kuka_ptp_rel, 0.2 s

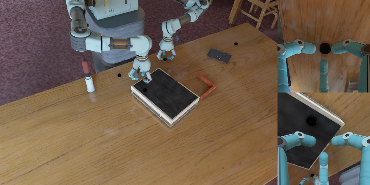R joints 90 19 -97 90 -121 100 25, 519 -54 120, 0 0 -100, -96 -27 0, 34, tips 0 -25 132, 21 12 132, -21 12 132. L joints 63 53 -88 133 -149 105 87, 333 222 16, -1 0 -100, 77 64 -1, 34, tips 0 25 132, 22 -13 132, -22 -12 133. Torso joints 328. Base. Camera 1243 -450 1002, -56 30 -77, 45 89 1

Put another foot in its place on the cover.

R: GRIP(33.5)
L: PTP_REL {A1 -0.90, A2 -0.18, A3 -0.25, A4 -0.72, A5 -0.67, A6 -0.78, A7 0.03}
L: GRIP(34.2)
